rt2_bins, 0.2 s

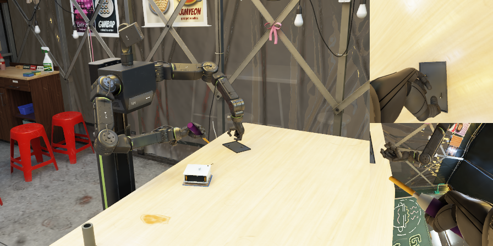R 522 -16 186, 92 13 -36, 16 73 66, 0, tips 13 37 101, 18 41 104, 5 37 101, -10 40 102, -23 38 90. L 498 312 62, -63 0 -77, -74 -27 61, 9, tips 15 -24 90, 15 -54 91, 6 -37 62, -8 -34 56, -18 -33 50. Base. Camera 1445 -1531 837, -54 78 -31, 83 55 -5

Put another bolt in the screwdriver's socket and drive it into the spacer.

0 128 128 128 128 128 128 254 128 128 128 128 128 128 128 128 128 128 128 128 128 128 128 130 130 127 140 117 149 227 128 128 128 128 128 128 128 128 128 128 128 128 128 128 128 128 128 128
